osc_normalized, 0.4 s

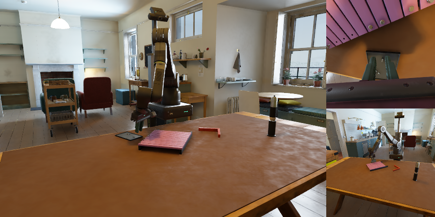R 333 -401 59, -33 -1 -94, 37 -92 -12, 19. Base. Camera 1463 -921 415, -84 51 -19, 52 85 -1

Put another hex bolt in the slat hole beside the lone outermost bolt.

[-0.081, -0.041, -0.049, -0.279, 0.444, -0.165, 0.65, 0.000, 0.000, 0.000]
